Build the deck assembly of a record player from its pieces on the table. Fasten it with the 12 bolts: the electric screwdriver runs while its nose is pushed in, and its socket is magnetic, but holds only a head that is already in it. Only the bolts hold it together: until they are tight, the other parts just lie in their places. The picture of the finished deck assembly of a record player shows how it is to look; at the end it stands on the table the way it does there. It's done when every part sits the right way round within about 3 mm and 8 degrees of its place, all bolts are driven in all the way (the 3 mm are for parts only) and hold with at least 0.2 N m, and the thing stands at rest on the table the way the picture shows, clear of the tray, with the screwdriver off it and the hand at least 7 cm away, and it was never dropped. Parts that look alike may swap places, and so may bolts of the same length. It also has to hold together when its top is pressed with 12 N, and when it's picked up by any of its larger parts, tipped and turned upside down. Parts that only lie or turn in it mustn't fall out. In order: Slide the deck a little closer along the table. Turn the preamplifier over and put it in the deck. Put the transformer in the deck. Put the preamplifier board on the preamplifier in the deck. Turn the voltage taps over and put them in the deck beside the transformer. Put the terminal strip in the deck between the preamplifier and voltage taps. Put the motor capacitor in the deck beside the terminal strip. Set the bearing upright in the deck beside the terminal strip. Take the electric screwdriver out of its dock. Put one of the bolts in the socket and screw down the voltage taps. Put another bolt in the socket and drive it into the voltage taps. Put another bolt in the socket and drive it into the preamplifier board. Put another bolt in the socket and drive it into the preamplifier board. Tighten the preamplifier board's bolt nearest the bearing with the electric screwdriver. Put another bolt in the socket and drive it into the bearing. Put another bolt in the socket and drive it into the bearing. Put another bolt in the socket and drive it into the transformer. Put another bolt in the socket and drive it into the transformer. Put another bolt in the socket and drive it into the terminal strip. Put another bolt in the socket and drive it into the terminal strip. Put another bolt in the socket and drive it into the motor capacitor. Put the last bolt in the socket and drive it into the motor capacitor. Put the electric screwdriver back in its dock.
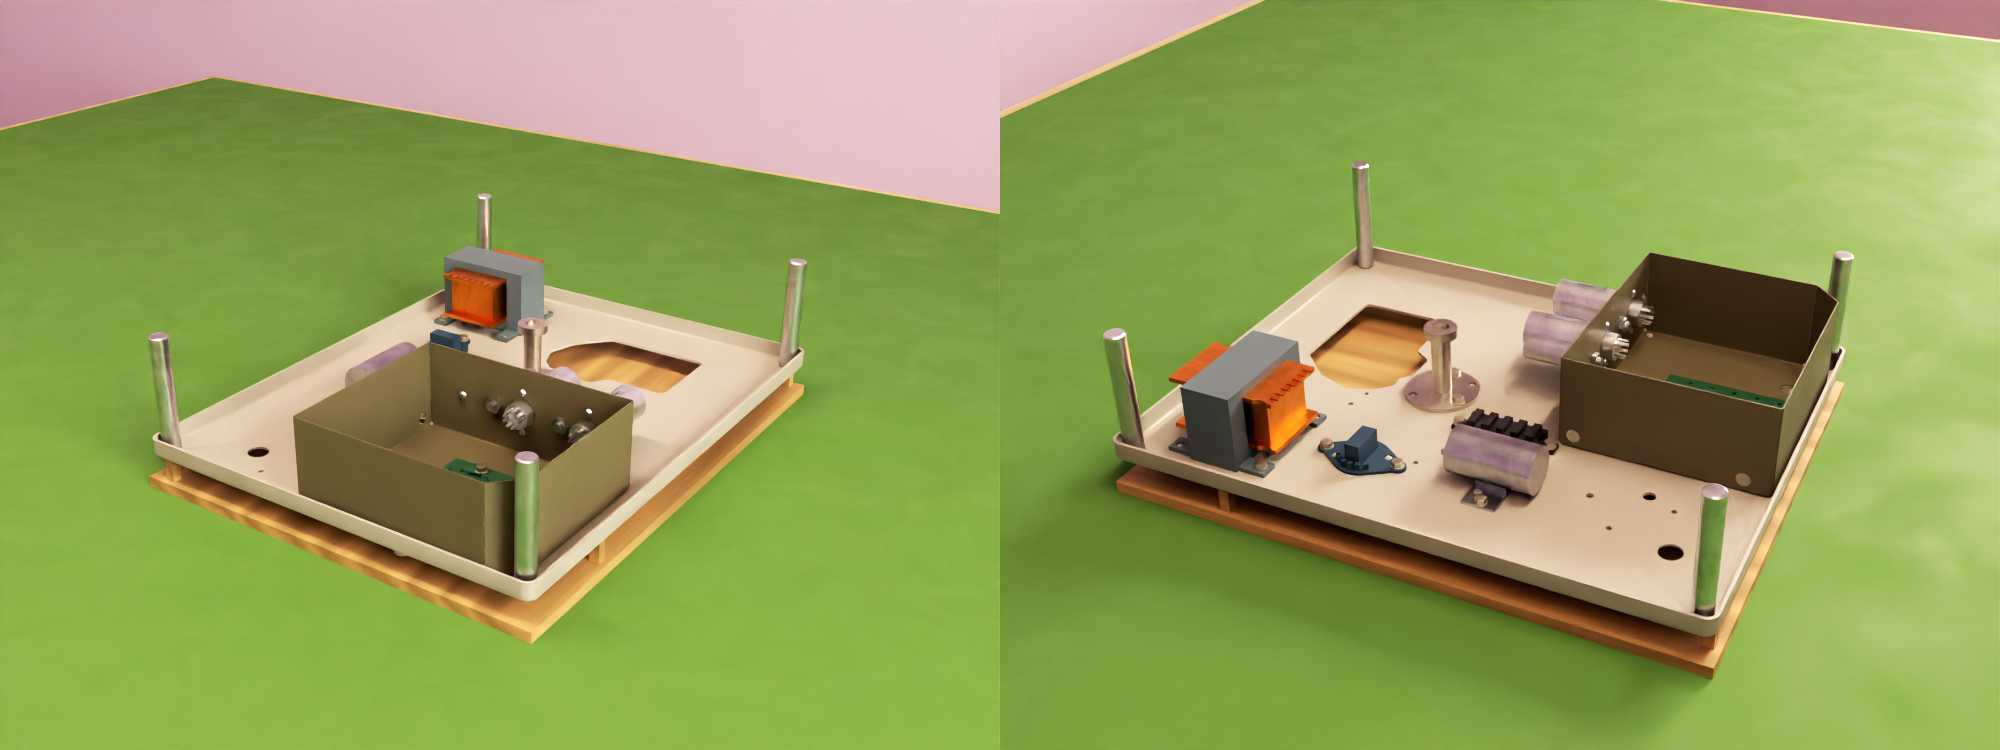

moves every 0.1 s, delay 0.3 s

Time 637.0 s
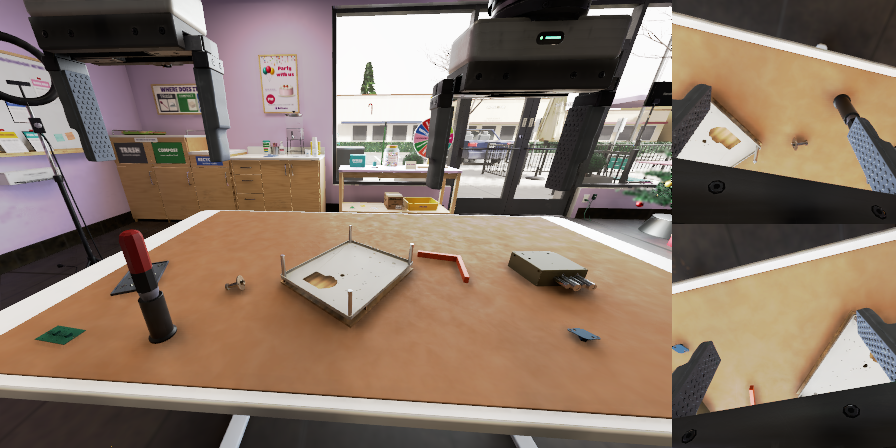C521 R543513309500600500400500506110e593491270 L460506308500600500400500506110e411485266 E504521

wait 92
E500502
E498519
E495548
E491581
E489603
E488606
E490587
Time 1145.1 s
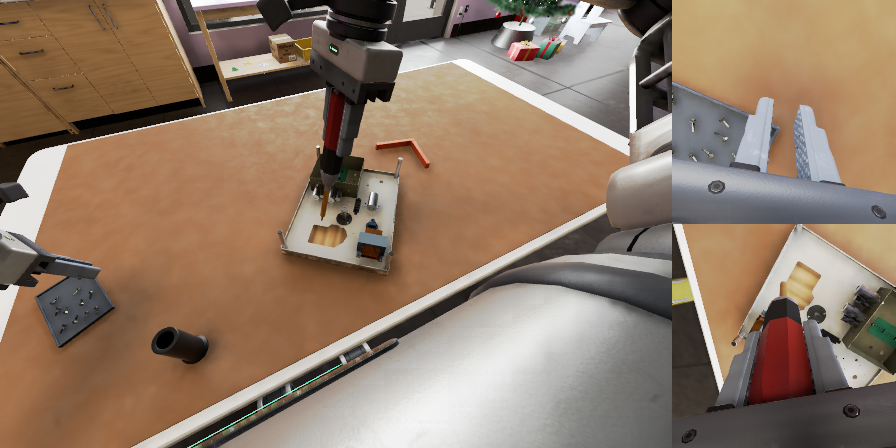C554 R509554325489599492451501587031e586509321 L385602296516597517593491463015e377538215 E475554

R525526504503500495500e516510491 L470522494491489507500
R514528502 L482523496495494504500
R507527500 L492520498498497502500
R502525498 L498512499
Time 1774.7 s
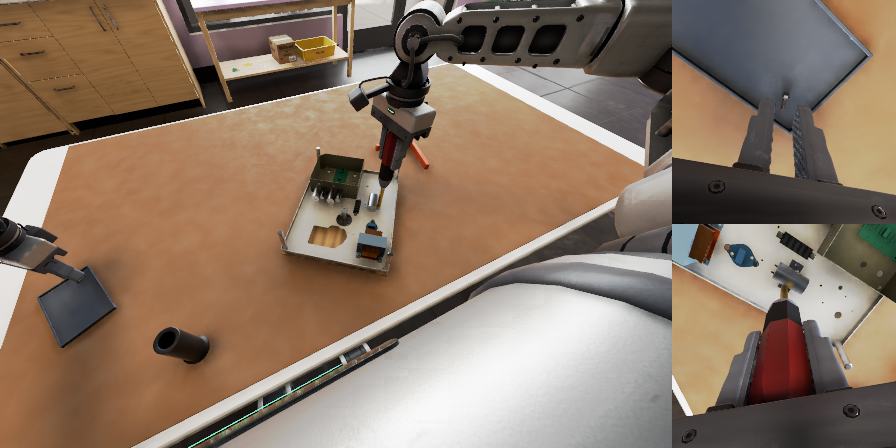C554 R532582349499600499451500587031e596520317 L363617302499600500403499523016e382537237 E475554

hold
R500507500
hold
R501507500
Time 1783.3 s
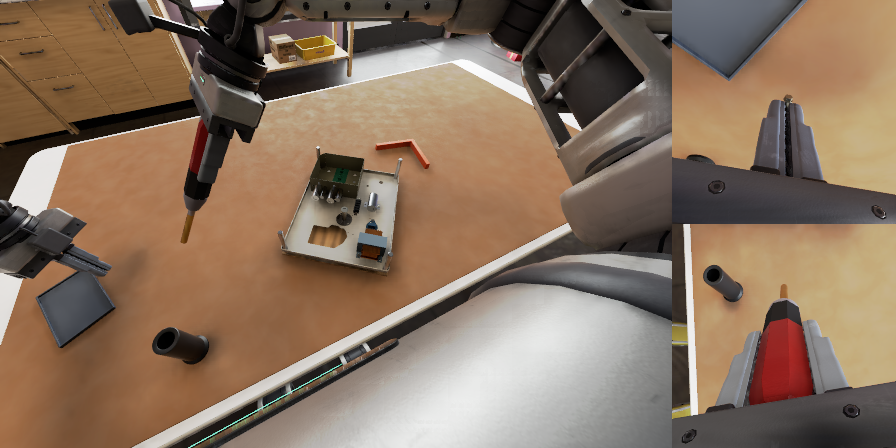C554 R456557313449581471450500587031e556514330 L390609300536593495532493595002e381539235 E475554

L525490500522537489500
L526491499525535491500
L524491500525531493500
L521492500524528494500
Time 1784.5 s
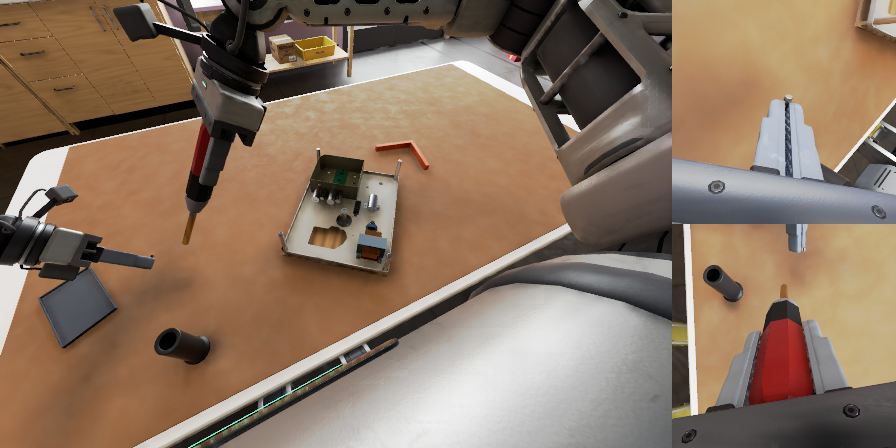C554 R456558313449581471450500587031e556514330 L419599300561577519576451456002e379544218 E475554

L523489502529520506500
L519487503520514505500
R500498500500500501500 L514486504511508503500
L509490504
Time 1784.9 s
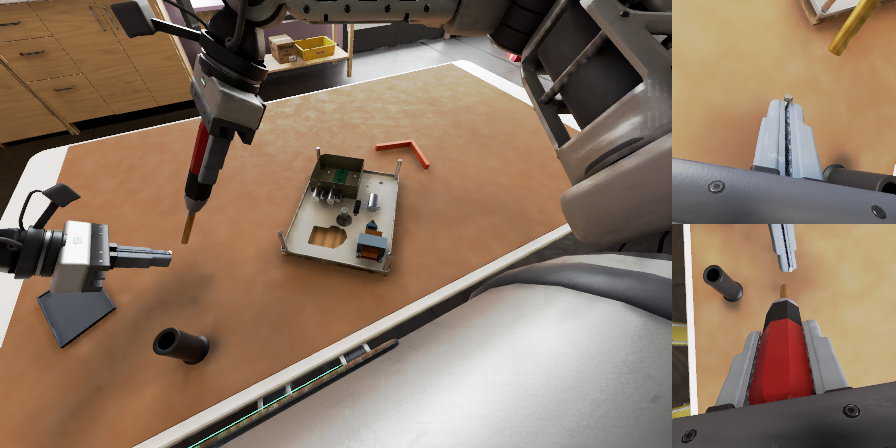C554 R456556313449581471450500587031e556513330 L430593300563570533555490417002e378543212 E475554

L504495502501501500500
hold
hold
hold
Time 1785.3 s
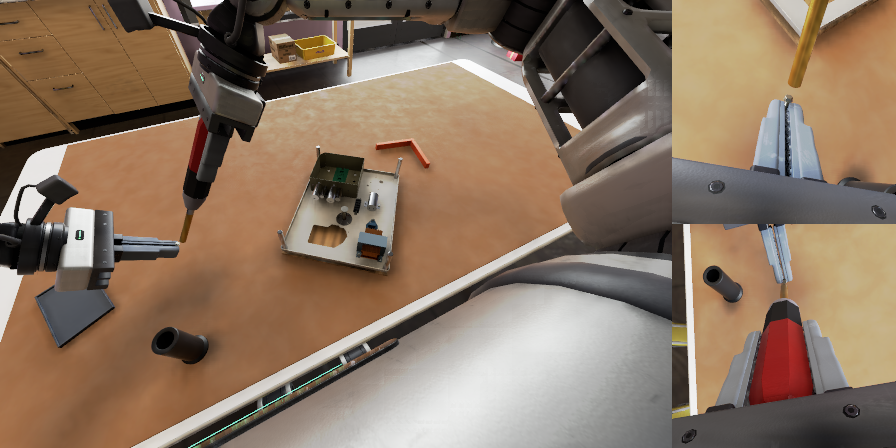C554 R456556313449581471450499587031e556513330 L434589301563569536549500413002e378543213 E475554

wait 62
L501500500
L503500500
L505500501
L504501501
L503500501
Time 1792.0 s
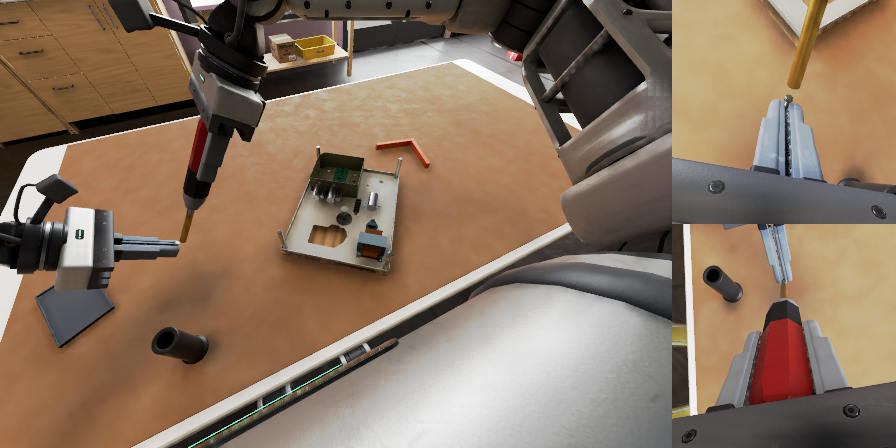C554 R456556313449581471450500587031e556513330 L434589301564569536549500413002e378543213 E475554

hold
L501499500
L501499500
L500498501
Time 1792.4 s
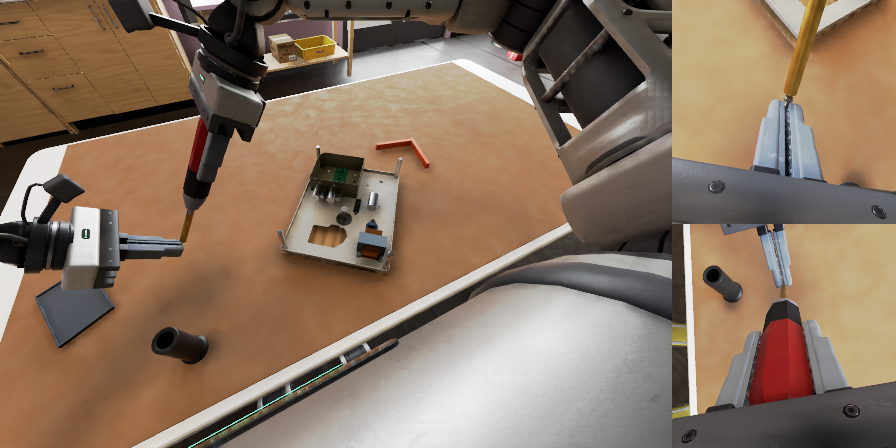C554 R456556313449581471450500587031e556513330 L436589302564568536549500413002e378543214 E475554

L501497501
L502497501
L503496502
L503495503
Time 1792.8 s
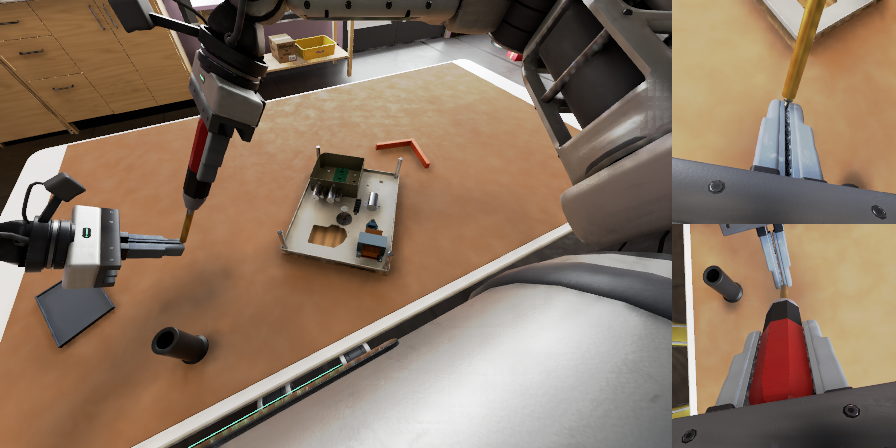C554 R456556314449581471450499587031e557513330 L436589302563569535549500413002e378543214 E475554

L504494503
L504494503
L504494502
L503494501
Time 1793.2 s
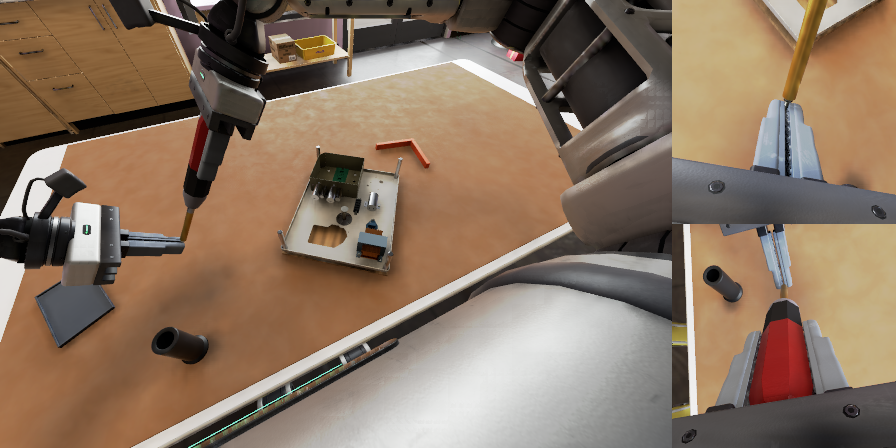C554 R457555314449581471451499587031e557513330 L436588302563569535549499413002e378543215 E475554

hold
hold
hold
hold
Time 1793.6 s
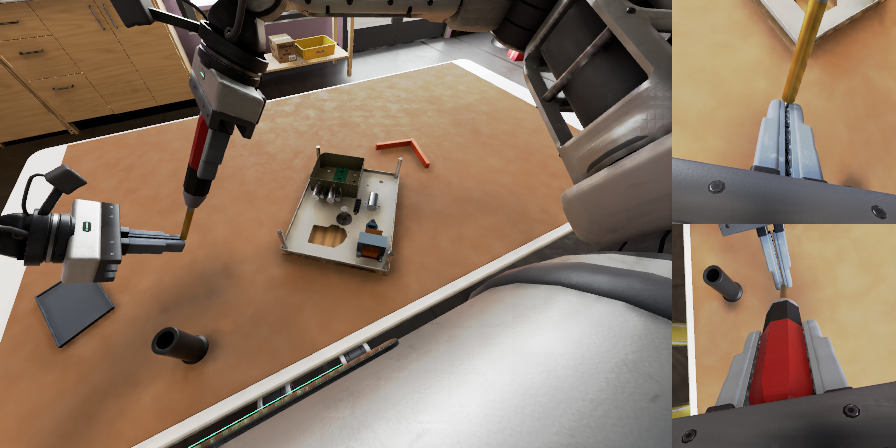C554 R457555314449581471450499587031e557513330 L437587303563569535549499413002e378543215 E475554

hold
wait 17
L503497501501500499514
L503497501501500499509
R499502499
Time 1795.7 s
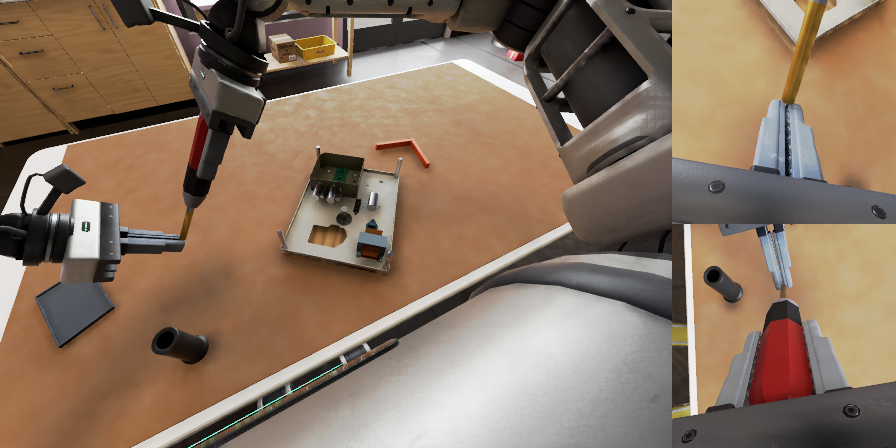C554 R457555314449581471451499587031e557513330 L437587303563569535549500413003e378543215 E475554

hold
R501498500 L499499500500500500503
R506493504 L494494496
R514490508500500499500 L488487492499500502511
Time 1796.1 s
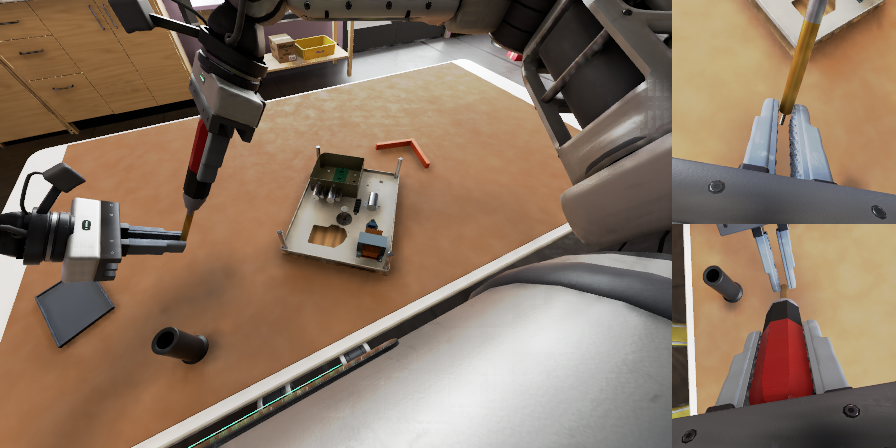C554 R456556313449581471451499587031e557513330 L437586303563569536549500413011e378543216 E475554

R526492515502500497500 L482480487497500506500
R536496520503500494500e525493496 L478476483494500510515
R543499526505500491500 L471480475490500516500
R546499527506500489500 L465486469487500522515
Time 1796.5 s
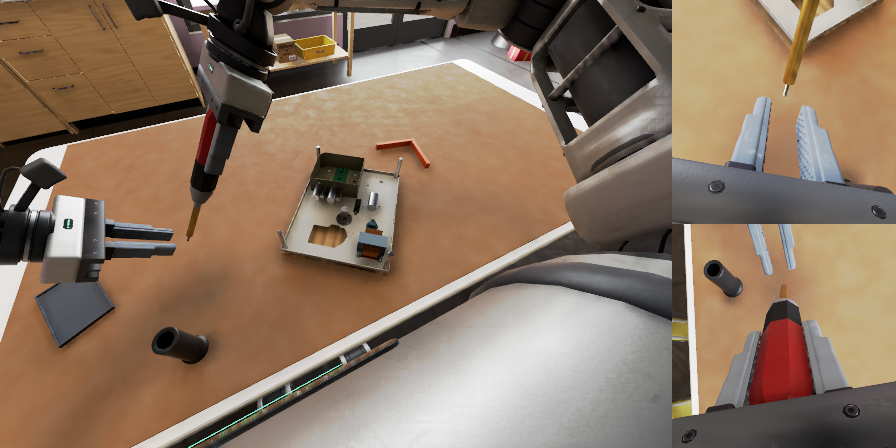C554 R462554317451582472450500587031e561513329 L433581300561572534549500413022e378540212 E475554

R549500528507500488500 L461495466485500525500
R551500528508500487500 L460502465484500527507
R551501528508500486500 L463510464485500526500
R549501527508500486500e518492492 L466515466486500523500
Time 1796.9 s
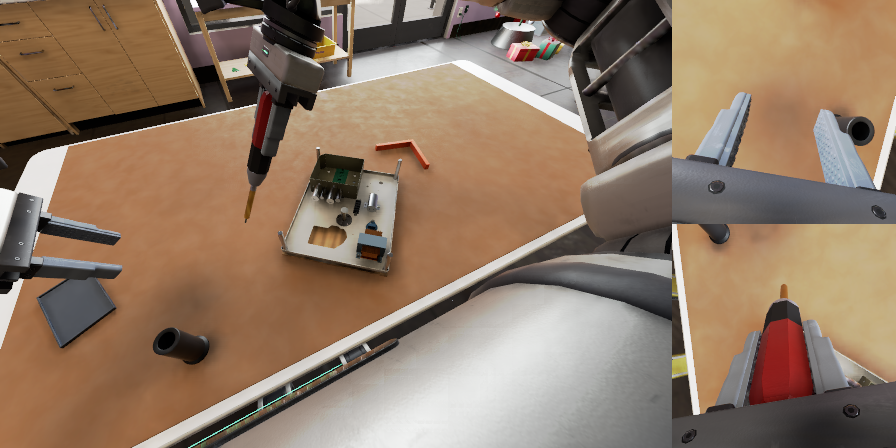C554 R484554329466592481451500587031e572511327 L416576286532593518550500413059e377533208 E475554

R547502528508500486500 L472517474489500517500
R546503528507500487500 L479515483493500511500
R546508528506500489500 L489509492497501506500
R544512526505500491500 L496503497499501503504
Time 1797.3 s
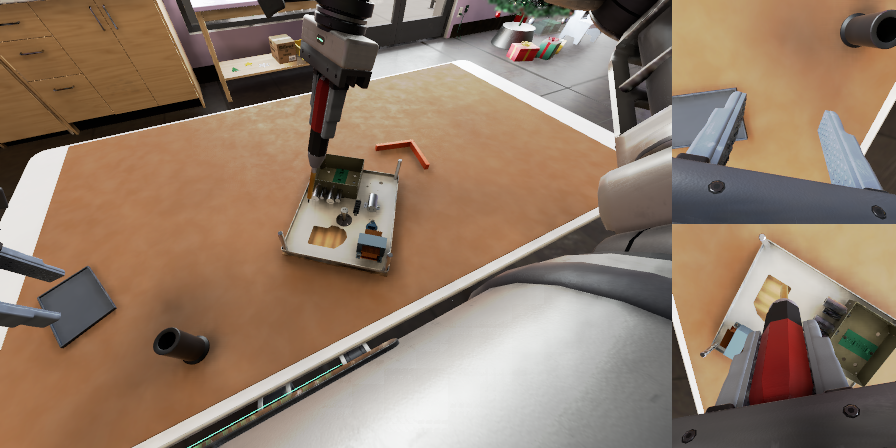C554 R505556341485599492450500587031e580509323 L403582274504600502550500413059e377532205 E475554

R534518520504500493500
R521524513503500495500
R509528506e504507499 L500500500500500499497
R502527502
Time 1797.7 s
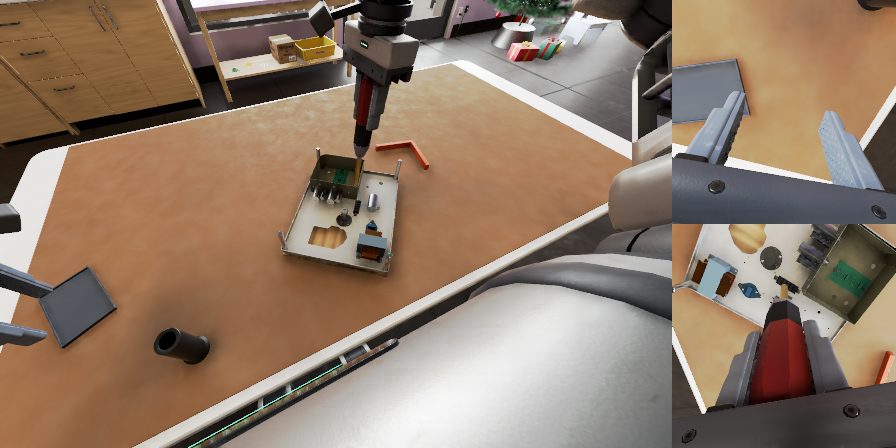C554 R520561350496600498451500587031e587512321 L401583272500600500549500413063e377532205 E475554

R501525500
R501522500
R501513500
R500504499
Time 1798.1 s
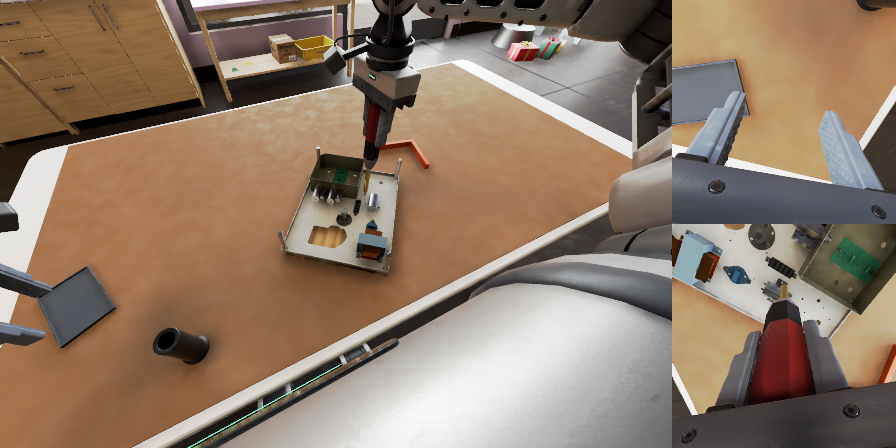C554 R523572351498600499450500587031e588515321 L401583272500600500549500413060e377532204 E475554

hold
hold
hold
hold
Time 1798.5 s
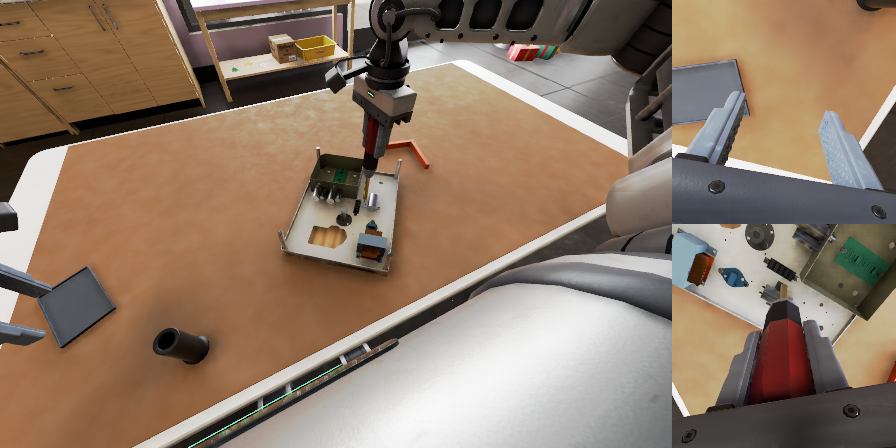C554 R523576351498600499450500587031e589516321 L401583272500600500549500413060e377532204 E475554

hold
hold
hold
hold
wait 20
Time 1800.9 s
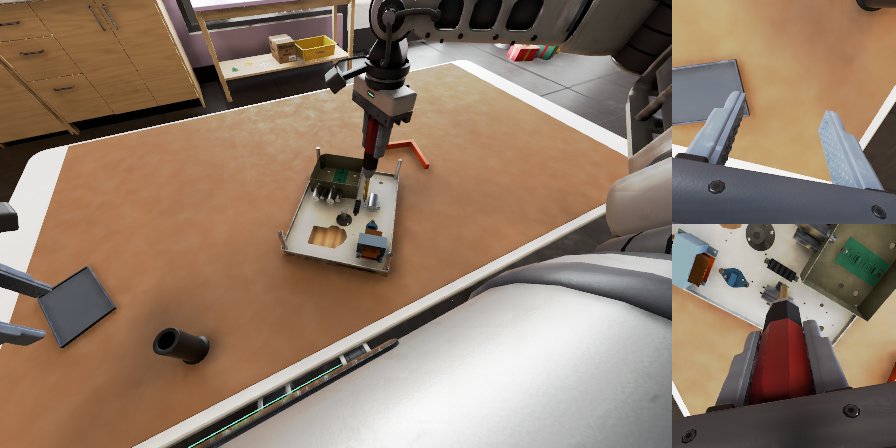C554 R523576351498600499450500587031e589516321 L401583272500600500549500413060e377532204 E475554

hold
hold
hold
hold
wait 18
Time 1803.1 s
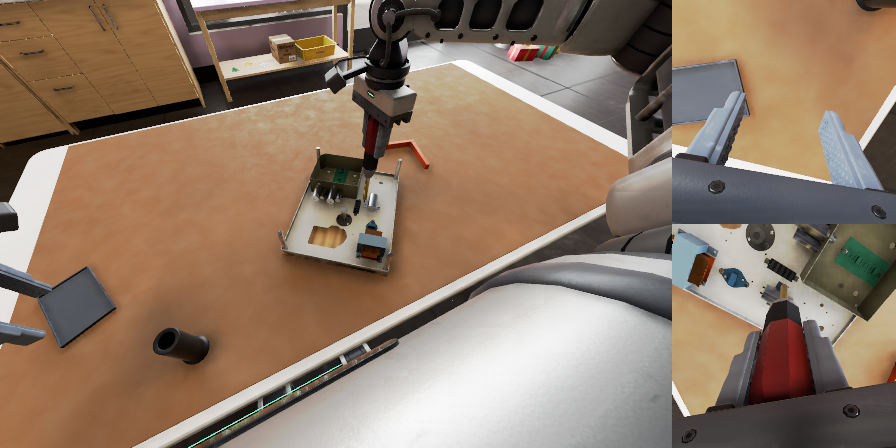C554 R523576351498600499450500587031e589516321 L401583272500600500549500413060e377532204 E475554

hold
hold
hold
hold
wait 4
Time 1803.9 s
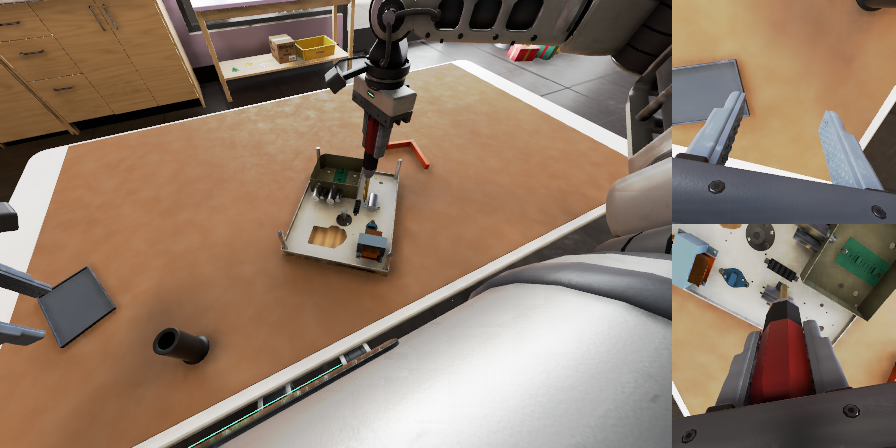C554 R523576351498600499450500587031e589516321 L401583272500600500549500413060e377532204 E475554

hold
hold
hold
hold
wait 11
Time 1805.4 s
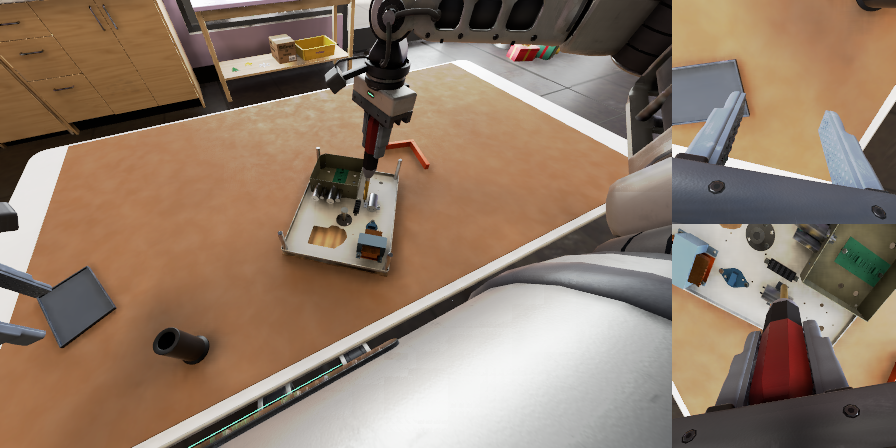C554 R523576351498600499450500587031e589516321 L401583272500600500549500413060e377532204 E475554

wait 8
R501500500
R501502499
R502503499
R502503499
R502502499
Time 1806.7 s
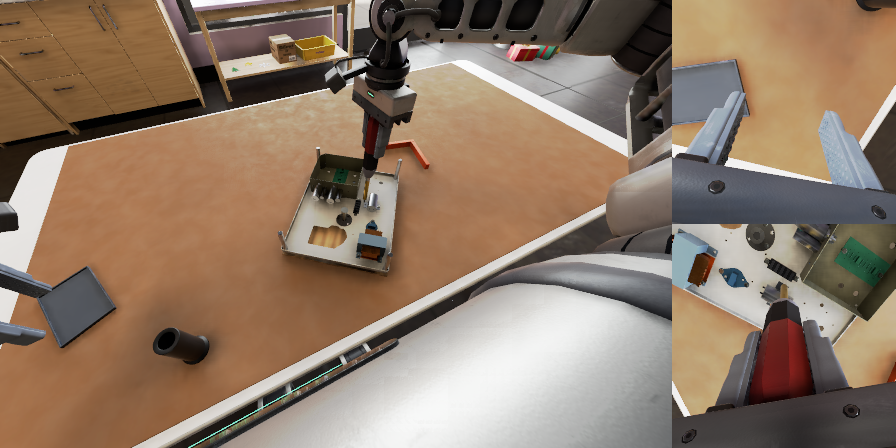C554 R523577351498600499450500587031e589516321 L401583272500600500549500413060e377532204 E475554

R501501500
R501501500
R500502500
R500502500
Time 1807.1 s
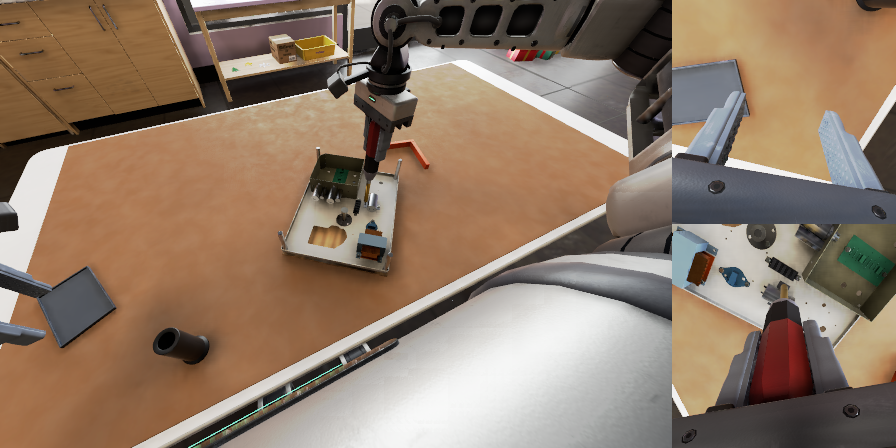C554 R524578351498600499450500587031e590517320 L401583272500600500549500413060e377532204 E475554

R500503500
R500502500
hold
R500499500
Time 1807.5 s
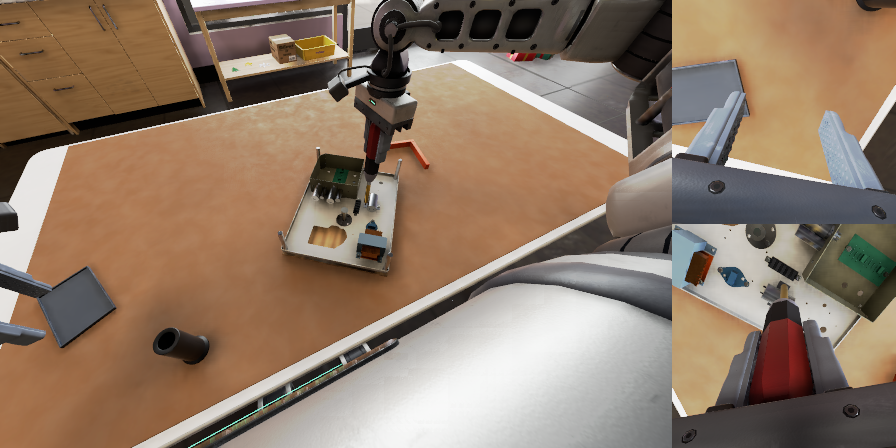C554 R524579351498600499450500587031e590518321 L401583272500600500549500413060e377532204 E475554

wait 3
R500501500
R499505500
R499507500
R500507500
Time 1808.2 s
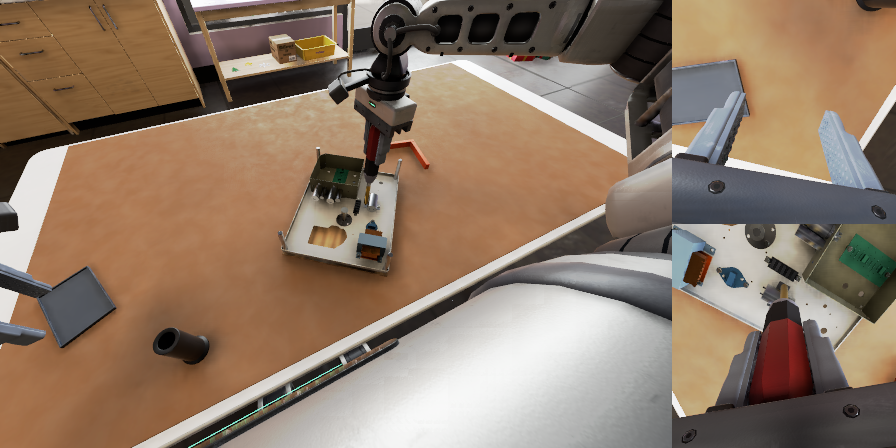C554 R524580351498600499450500587031e590518321 L401583272500600500549500413060e377532204 E475554

R500506500
R500506500
hold
hold
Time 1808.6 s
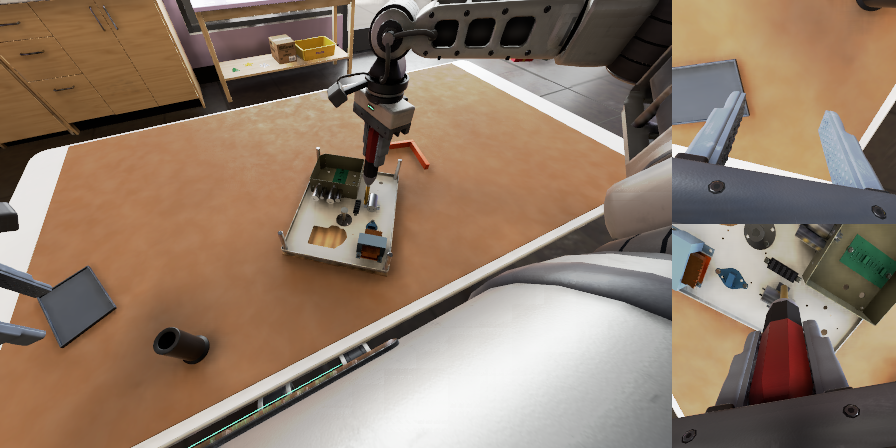C554 R524581351498600499450500587031e589518321 L401583273500600500549500413060e377532205 E475554

R501506500
hold
hold
hold
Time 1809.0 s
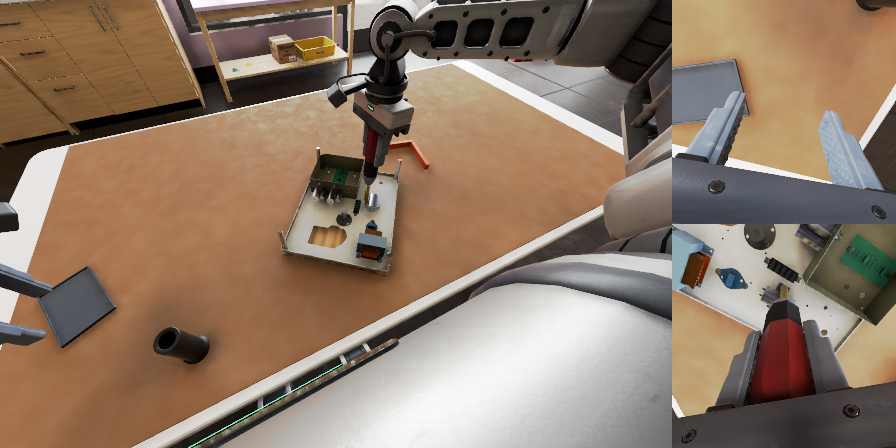C554 R524581351499600499451500587031e589518321 L401583273500600500549500413060e377532205 E475554

hold
hold
hold
hold
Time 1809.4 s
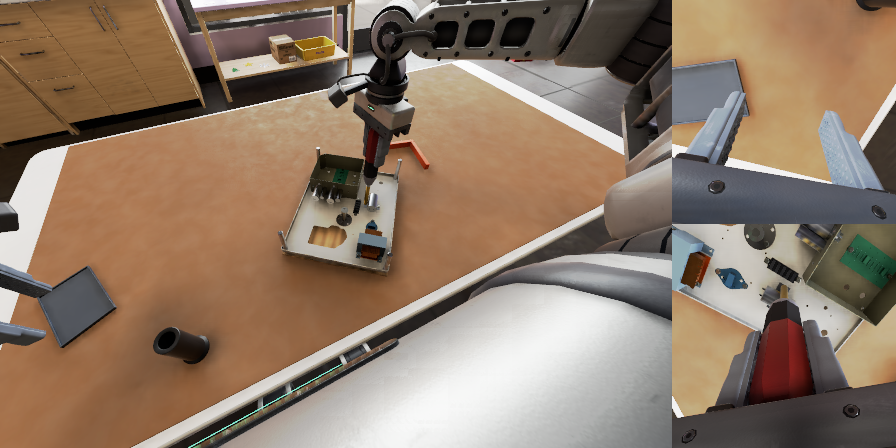C554 R524582351498600499450500587031e589518321 L401583273501600500549500413060e377532205 E475554

R501505499
hold
R501505500
R501506500
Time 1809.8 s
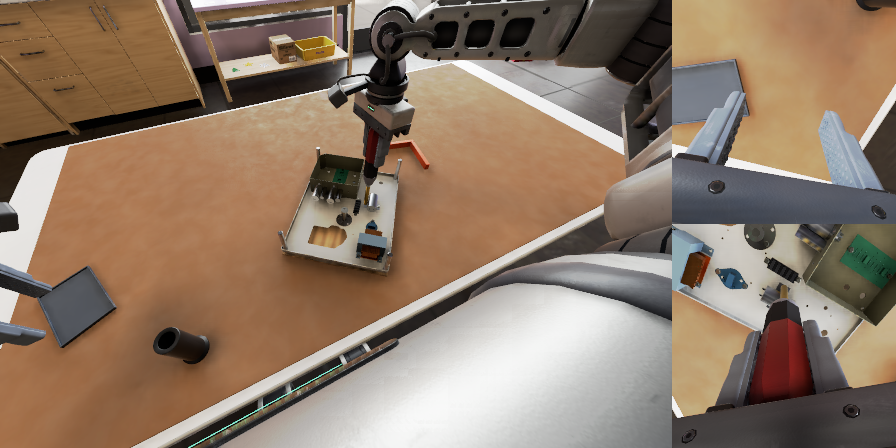C554 R524582351498600499450500587031e589518321 L401583273500600500549500413060e377532205 E475554

hold
R501506500
R501506501
hold
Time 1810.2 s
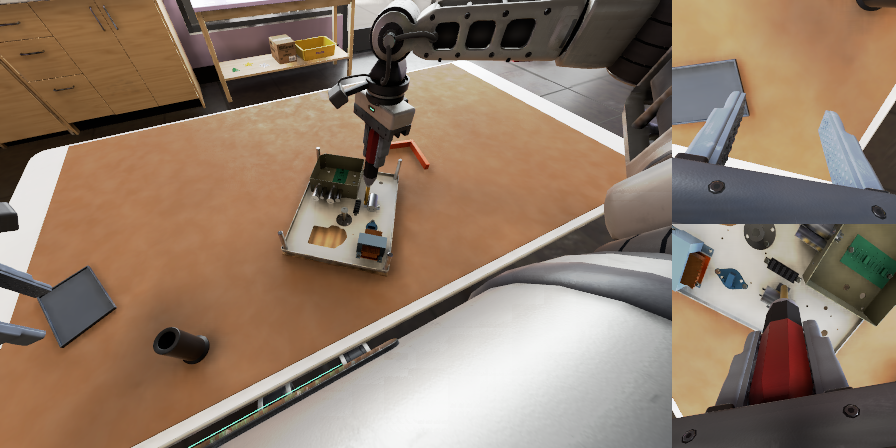C554 R524582351498600499450500587031e589519321 L401583273500600500549500413060e377532205 E475554

hold
hold
hold
R500506500
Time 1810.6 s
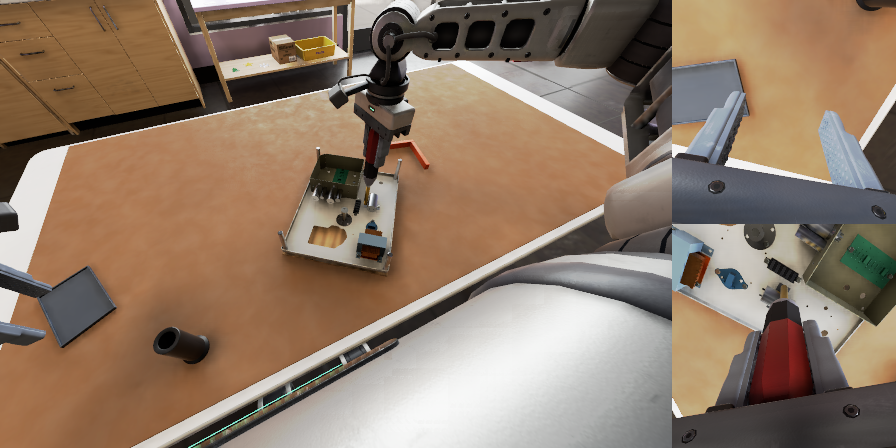C554 R524582351498600499450500587031e589519321 L401583273500600500549500413060e377532205 E475554

hold
R501507500
hold
hold
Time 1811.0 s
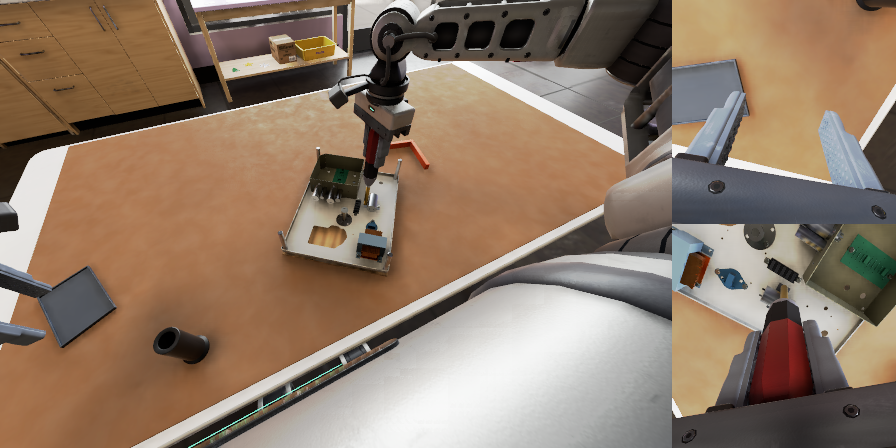C554 R524582351498600499450500587031e589519321 L401583273500600500549500413060e377532205 E475554

hold
R500507500
hold
R501508500
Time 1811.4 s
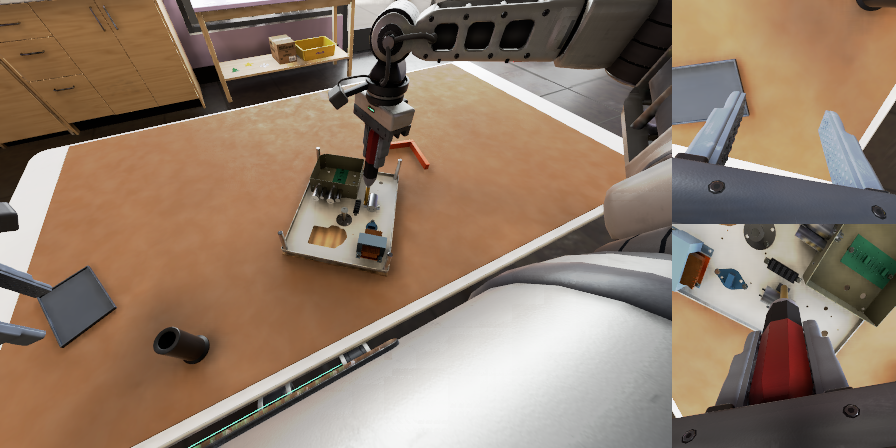C554 R524582351498600499450500587031e589519321 L401583273500600500549500413060e377532205 E475554

hold
hold
hold
hold
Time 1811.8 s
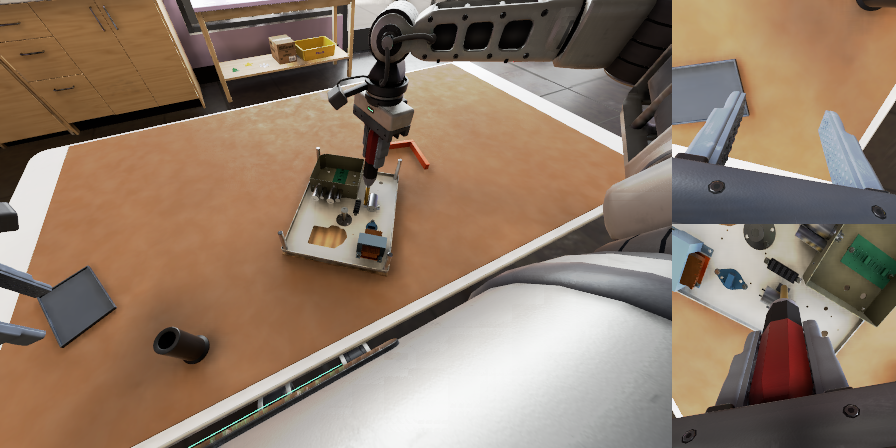C554 R524582351498600499450500587031e589519321 L401583273501600500549500413060e377532205 E475554

hold
hold
hold
hold
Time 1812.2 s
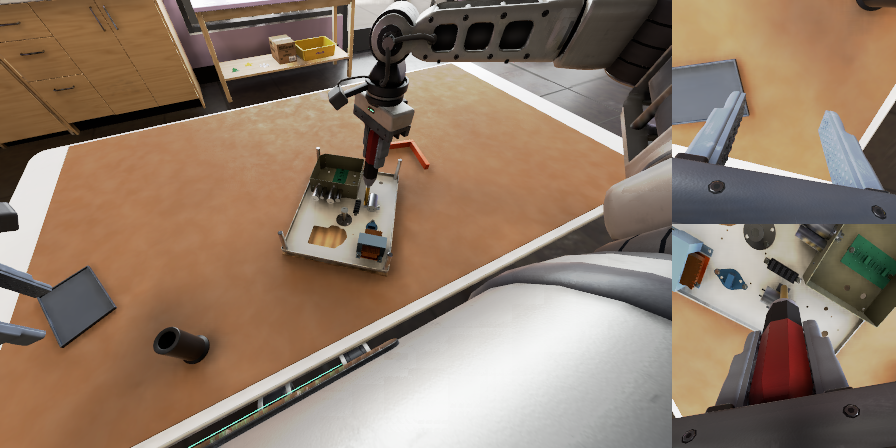C554 R524582351498600499450500587031e589519321 L401583273501600500549500413060e377532205 E475554

hold
hold
R501507500
hold
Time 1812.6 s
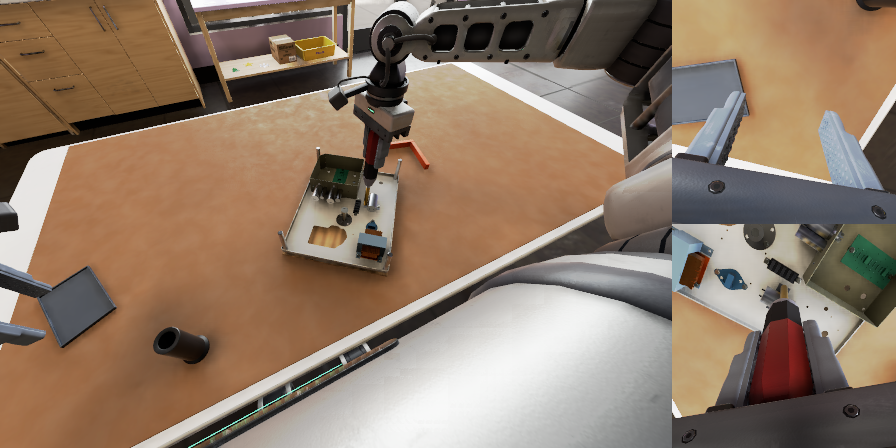C554 R524583351498600499450500587031e589519321 L401583273500600500549500413060e377532205 E475554

hold
hold
hold
hold
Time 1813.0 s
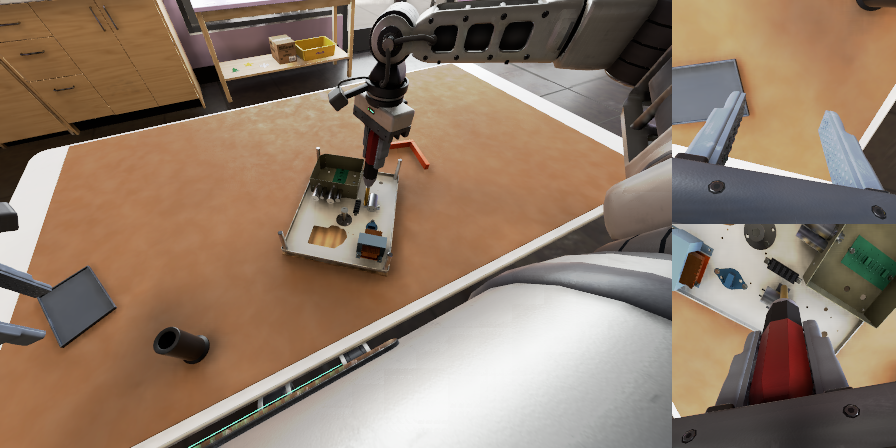C554 R524583351498600499450500587031e589519321 L401583273500600500549500413060e377532205 E475554

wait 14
R501504500
R501499501
R501493501
R501489500
R500479499
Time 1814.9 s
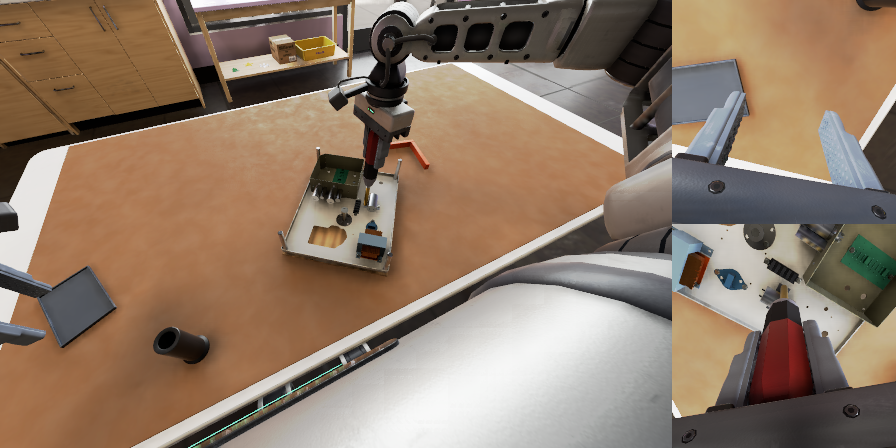C554 R524582351498600499450500587031e589519321 L401583273501600500549500413060e377532205 E475554

R499470499e499486498
R498465501
R498463502
R494463510
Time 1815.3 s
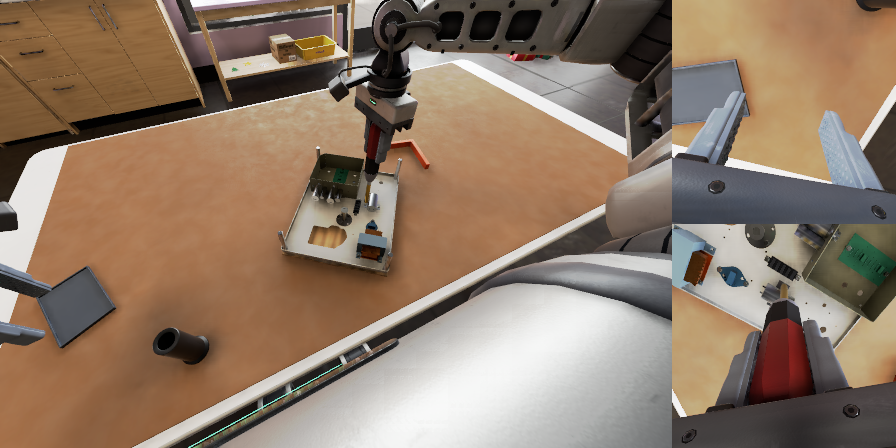C554 R524574351498600499450500587031e590516320 L401583272500600500549500413060e377532205 E475554

R490465521
R485473532
R483483539
R482494543
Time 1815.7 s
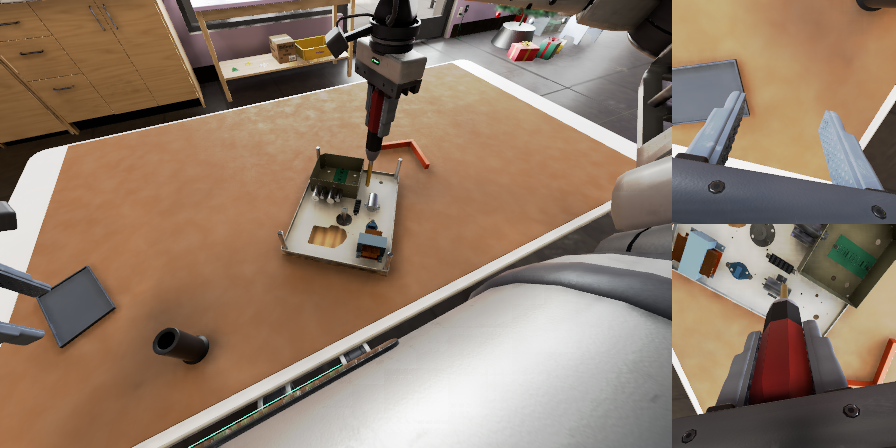C554 R522561354498600499450500587031e585510321 L401583273500600500549500413060e377532205 E475554

R481502544
R483509538
R487514529
R492519521
